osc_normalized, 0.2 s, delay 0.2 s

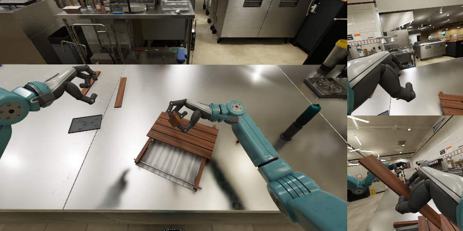R 462 4 210, -52 79 -32, 61 61 51, 20, tips 16 22 107, 17 69 108, 6 45 63. L 543 250 291, 41 -58 -71, -90 -13 -41, 30, tips 16 -16 107, 16 -78 108, 6 -44 74. Base. Head 0 48. Camera 151 0 591, 67 0 -74, 0 -100 0

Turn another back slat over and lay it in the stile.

[-0.010, -0.013, -0.055, -0.037, -0.152, 0.140, 0.90, 0.000, 0.000, 0.000, 0.000, 0.000, 0.000, 0.000, 0.000, 0.000, 0.066, 0.178, 0.032, 0.202, -0.083, 0.063, 0.37, 0.000, 0.000, 0.000, 0.000, 0.000, 0.000, 0.000, 0.000, 0.000, 0.000, 0.000, 0.000, 0.000, 0.000]
